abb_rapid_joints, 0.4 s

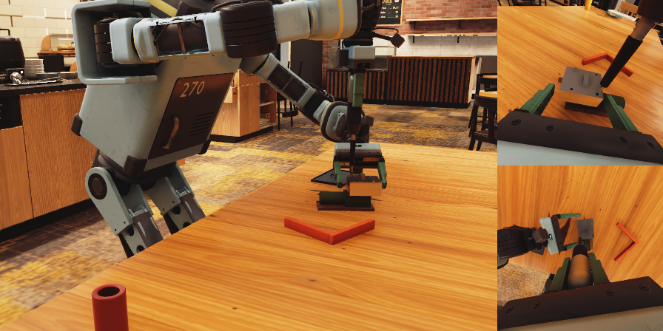R joints 120 7 -80 79 91 -101 40, 516 12 247, -1 0 -100, 53 -85 0, 32. L joints 68 36 -64 100 70 -29 160, 537 24 53, 38 -80 -47, -90 -43 0, 92. Torso joints 405. Base. Camera 853 -1081 369, -48 85 -24, 87 49 -1
T_ROB_R: MoveAbsJ [119.6,7.5,-80.1,79.3,91.4,-100.9,40.5], vmax, fine, tool0;
T_ROB_R: g_MoveTo 32.1;
T_ROB_L: MoveAbsJ [68.1,36.4,-64.4,100.0,69.6,-28.8,160.1], vmax, fine, tool0;
T_ROB_L: g_MoveTo 91.6;
Set_torso [405.0];
Set_base [0.0,0.0,0.0];

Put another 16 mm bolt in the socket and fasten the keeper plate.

T_ROB_R: MoveAbsJ [119.7,7.4,-80.0,79.3,91.5,-101.0,40.5], vmax, fine, tool0;
T_ROB_R: g_MoveTo 0.0;
T_ROB_L: MoveAbsJ [68.2,36.4,-64.4,100.0,69.6,-28.9,160.1], vmax, fine, tool0;
T_ROB_L: g_MoveTo 59.7;
Set_base [0.0,-0.2,0.0];
